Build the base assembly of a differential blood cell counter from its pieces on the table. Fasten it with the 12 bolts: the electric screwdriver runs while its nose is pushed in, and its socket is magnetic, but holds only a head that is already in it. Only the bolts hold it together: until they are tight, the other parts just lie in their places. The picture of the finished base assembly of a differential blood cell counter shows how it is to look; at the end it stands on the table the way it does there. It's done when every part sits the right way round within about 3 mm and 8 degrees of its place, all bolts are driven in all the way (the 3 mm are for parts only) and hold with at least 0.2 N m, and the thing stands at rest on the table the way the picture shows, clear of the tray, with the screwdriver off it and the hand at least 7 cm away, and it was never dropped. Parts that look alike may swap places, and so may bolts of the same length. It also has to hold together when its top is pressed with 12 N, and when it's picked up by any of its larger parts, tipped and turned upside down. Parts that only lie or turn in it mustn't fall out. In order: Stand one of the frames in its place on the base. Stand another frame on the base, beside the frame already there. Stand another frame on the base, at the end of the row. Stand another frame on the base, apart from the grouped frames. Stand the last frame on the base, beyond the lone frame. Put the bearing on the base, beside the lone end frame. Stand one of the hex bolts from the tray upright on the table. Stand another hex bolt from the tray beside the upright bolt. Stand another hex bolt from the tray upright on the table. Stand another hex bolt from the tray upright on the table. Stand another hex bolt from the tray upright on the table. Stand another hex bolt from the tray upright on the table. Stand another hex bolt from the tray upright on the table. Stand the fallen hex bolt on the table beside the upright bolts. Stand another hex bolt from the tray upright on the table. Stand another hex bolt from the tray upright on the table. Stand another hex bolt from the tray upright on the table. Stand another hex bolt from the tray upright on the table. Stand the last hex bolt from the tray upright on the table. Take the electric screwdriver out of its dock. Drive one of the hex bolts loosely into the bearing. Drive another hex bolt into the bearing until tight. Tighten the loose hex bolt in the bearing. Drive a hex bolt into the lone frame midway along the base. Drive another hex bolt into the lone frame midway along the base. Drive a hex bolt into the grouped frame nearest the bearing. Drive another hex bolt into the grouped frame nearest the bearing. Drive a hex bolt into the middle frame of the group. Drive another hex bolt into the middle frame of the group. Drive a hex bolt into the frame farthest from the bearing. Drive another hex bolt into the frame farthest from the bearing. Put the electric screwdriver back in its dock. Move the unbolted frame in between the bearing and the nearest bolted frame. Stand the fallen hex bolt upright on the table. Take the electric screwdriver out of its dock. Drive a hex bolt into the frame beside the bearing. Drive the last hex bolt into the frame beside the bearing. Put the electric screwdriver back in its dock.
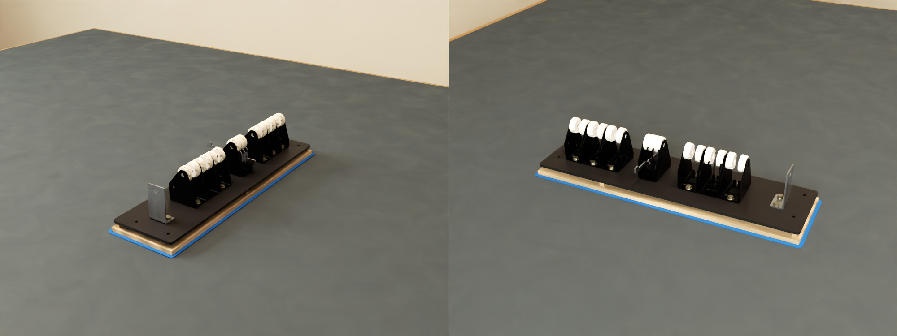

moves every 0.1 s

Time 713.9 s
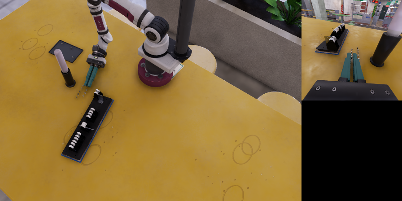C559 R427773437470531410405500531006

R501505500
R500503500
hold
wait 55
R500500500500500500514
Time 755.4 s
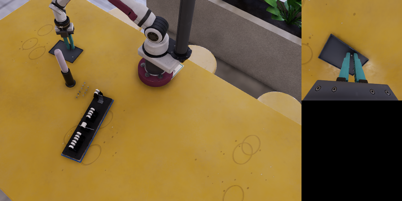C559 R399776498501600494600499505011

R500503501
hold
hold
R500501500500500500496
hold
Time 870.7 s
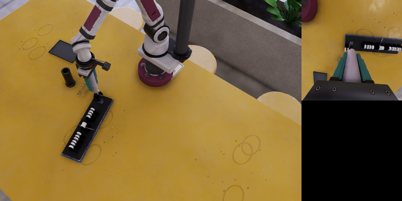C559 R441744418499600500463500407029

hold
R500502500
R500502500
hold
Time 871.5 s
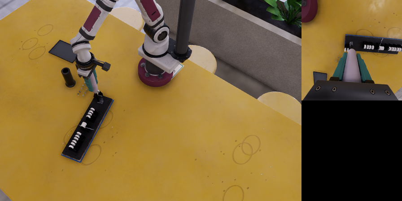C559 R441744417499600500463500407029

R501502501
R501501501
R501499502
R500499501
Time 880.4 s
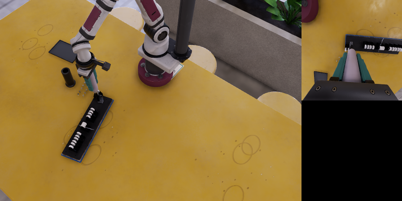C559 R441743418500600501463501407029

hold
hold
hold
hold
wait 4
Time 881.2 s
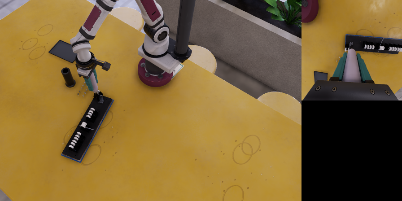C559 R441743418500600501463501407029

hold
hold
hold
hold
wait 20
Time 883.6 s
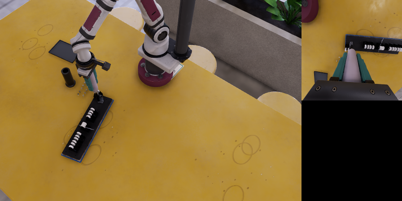C559 R441743418500600501463501407029

hold
hold
hold
hold
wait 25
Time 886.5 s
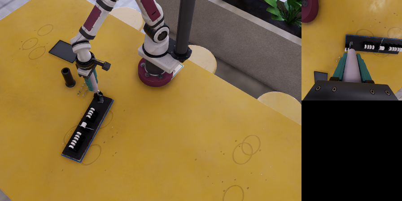C559 R441743418500600501463501407029

R500497499
R500493499
R500485498
R500476498
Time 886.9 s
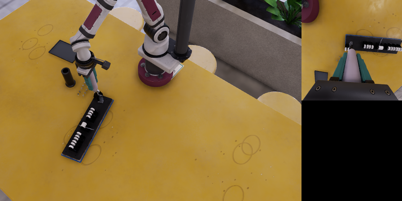C559 R442741417500600501463501407029

R495471500500499500500
R486472503500497500500
R475478506500494500500
R463490511500490501500
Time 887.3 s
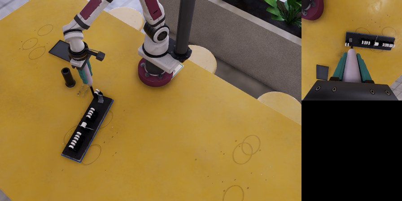C559 R436730418500600500467500406029

R456503515501488502500
R455514519501488502500
R461522519501489502500
R470527517500491502500
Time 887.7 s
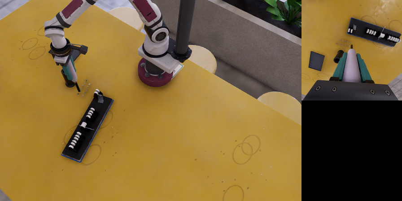C559 R419734425499600500483500401029

R480526513500494502500
R490518508
R497510503
R500504500
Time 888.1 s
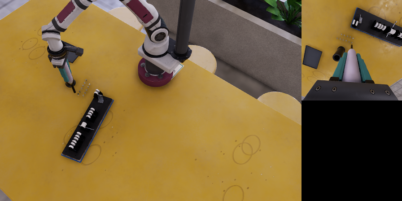C559 R414743428498600500488500401029

hold
hold
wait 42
R501500500
R505503500
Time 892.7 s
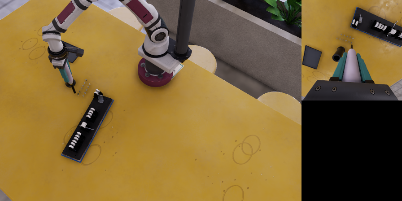C559 R414743428497600500488500401029

R509505500
R508504500
R505501500
hold
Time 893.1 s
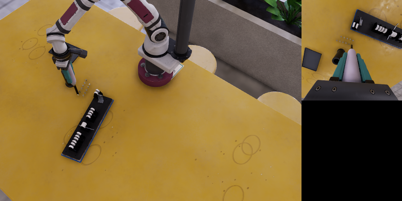C559 R417745428497600500488500401029

hold
hold
R500500500
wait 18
R500500500
R500501500
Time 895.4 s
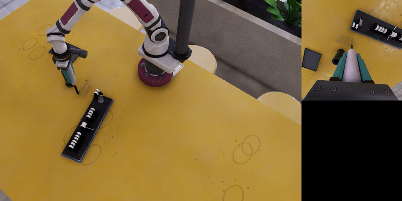C559 R417745428497600500488500401029

R500501500
hold
hold
hold
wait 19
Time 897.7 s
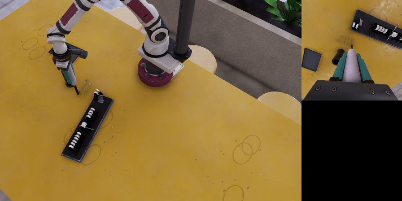C559 R417745428497600500488500401029

R500499500500498500500
R500500500500491500500
R500500500500481500500
R500500500500470500500
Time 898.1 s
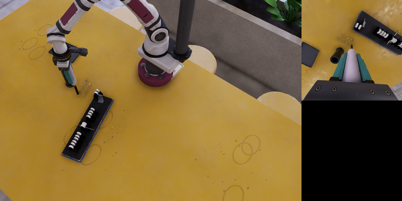C559 R417745428497600500507500400029

R500500499500463500500
R500500499500463500500
R500500499500470500500
R500500500500481500500
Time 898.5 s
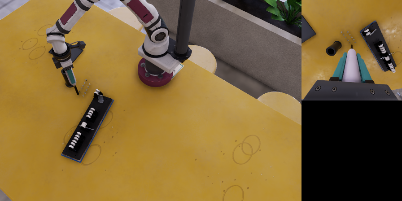C559 R417745428498600498551499414029

R500500500500491500500
hold
hold
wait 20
R500500500500502500500
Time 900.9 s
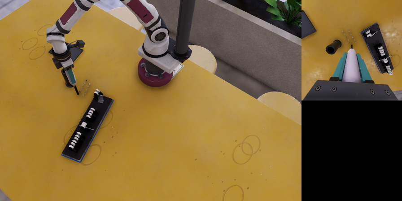C559 R417745428498600498555499416029

R500500500500510500500
R500500500500520500500
R500500500500530500500
R500500501500537500500
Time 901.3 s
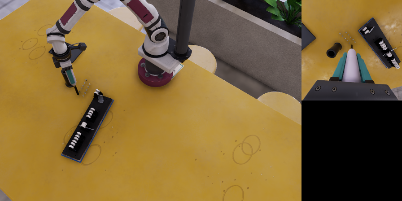C559 R417746428498600499532500405029

R500499501500540500500
R500498500500538500500
R500499500500531500500
R500499500500521500500
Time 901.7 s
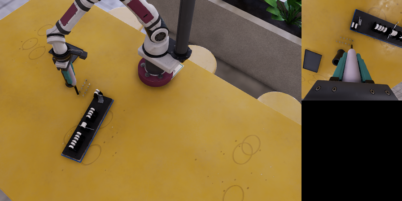C559 R417746428497600501480500402029

R500499500500511500500
R500499500
hold
hold
hold
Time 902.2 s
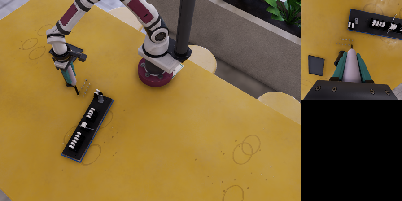C559 R417746428497600501471500404029

hold
hold
hold
hold
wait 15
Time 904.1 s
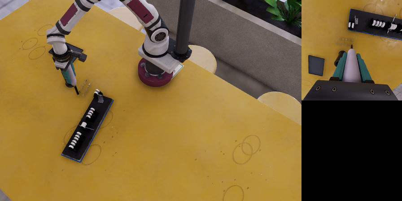C559 R417746428498600501471500404029

R500500500
R500501500
hold
hold
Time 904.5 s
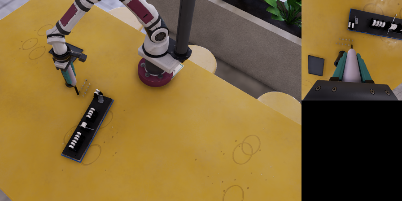C559 R417746428497600501471500404029

hold
hold
hold
hold
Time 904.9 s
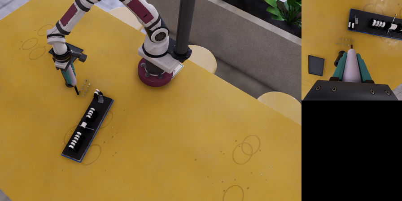C559 R417746428497600501471500404029

hold
hold
hold
hold
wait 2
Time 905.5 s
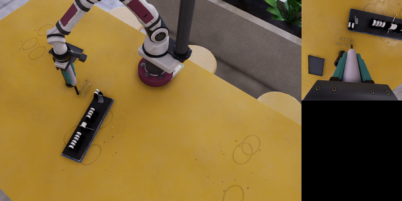C559 R417746428497600501471500404029

hold
hold
hold
hold
hold
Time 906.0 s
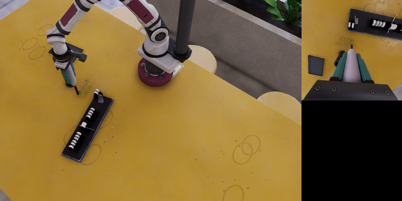C559 R417746428497600501471500404029

hold
hold
hold
hold
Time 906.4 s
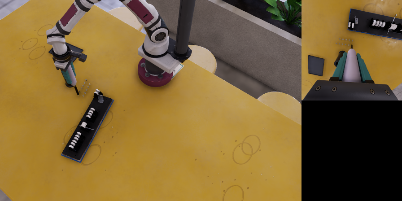C559 R417746428497600501471500404029

hold
hold
hold
hold
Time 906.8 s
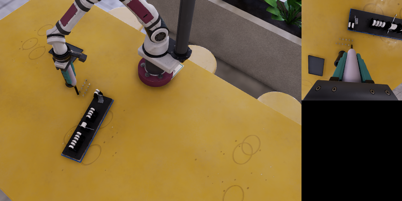C559 R417746428497600501471500404029

R501499500
R501496500
R502491499
R505483497
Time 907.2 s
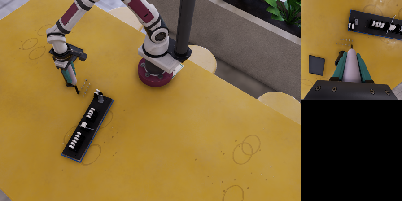C559 R418744428498600501471500404029

R511477492500501500500
R520473487499502499500
R528473483499503499500
R535476482500504499500
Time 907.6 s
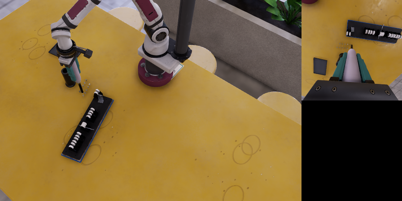C559 R427733423497600501468500405029

R539483483500504498500
R539493484500504498500
R534504488500503498500
R522515492
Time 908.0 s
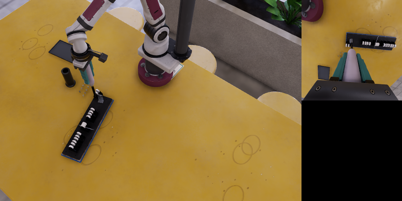C559 R441732417499600502464501407029

R512521496499501499500
R506521500
R503517501
R501510501
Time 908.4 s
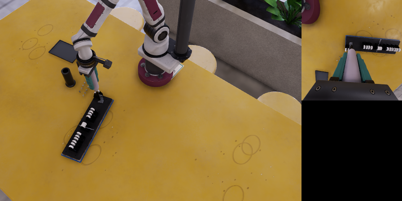C559 R443740417499600501463501407029

hold
hold
hold
hold
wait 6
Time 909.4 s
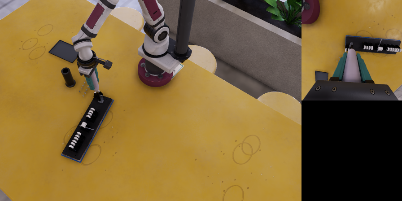C559 R443741417499600501463500407029

hold
hold
hold
hold
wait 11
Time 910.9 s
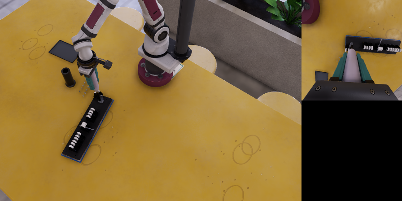C559 R443741417499600501463500407029

hold
hold
hold
hold
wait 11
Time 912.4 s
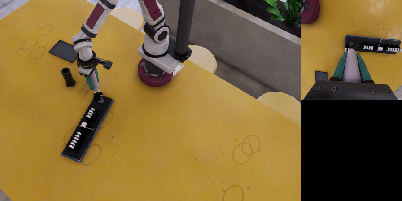C559 R443741417499600501463500407029

hold
hold
hold
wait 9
R504500499
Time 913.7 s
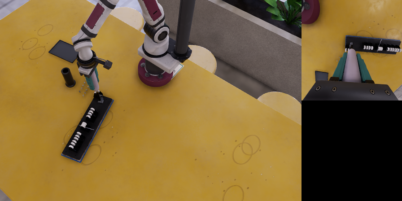C559 R443741417499600501463500407029

R508501499
R508501499
hold
hold
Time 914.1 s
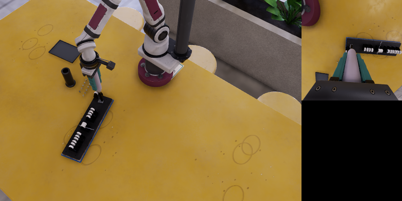C559 R446741417499600501463500407029

hold
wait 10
R500502500
R500503500
R500502500
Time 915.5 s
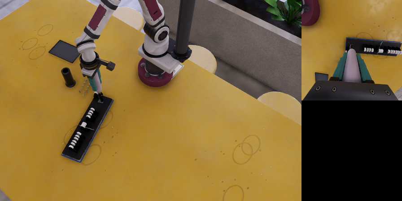C559 R445742417499600501463500407029

hold
hold
hold
hold
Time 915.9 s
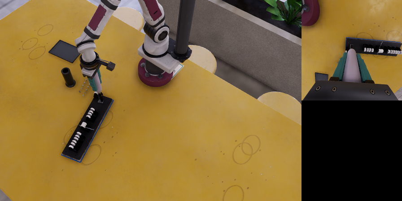C559 R446742417499600501463500407029

hold
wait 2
R500499499
R499499498
hold
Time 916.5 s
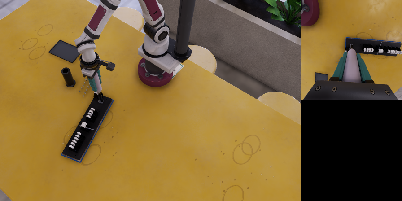C559 R445742416499600501463501407029

hold
hold
hold
hold
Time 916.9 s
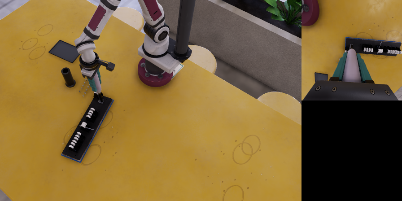C559 R445742416499600501463500407029

hold
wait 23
R500500500
R500502500
R500502500
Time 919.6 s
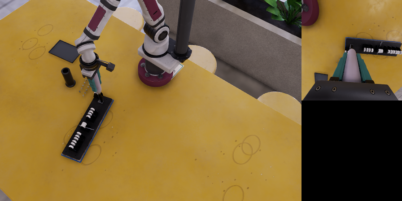C559 R445743416499600501463501407029

R500502500
R500503500
hold
hold
